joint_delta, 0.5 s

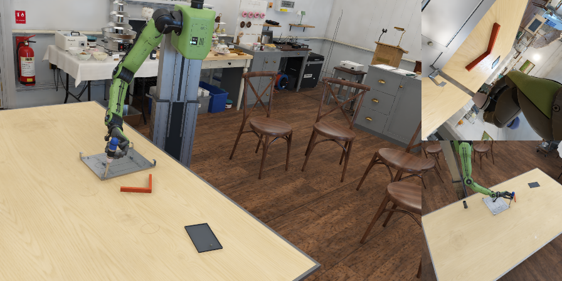R joints -12 31 69 22 -68, 474 -445 905, 80 -59 -8, 56 79 -24, 26, tips 16 28 123, 23 69 125, 6 69 124, -10 43 56. Torso joints 871. Base. Camera 1931 -653 1657, -83 38 -40, 35 93 15

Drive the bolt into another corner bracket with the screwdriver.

R497506473559520485t500525491i498487496m499488496r500500500 B500500500
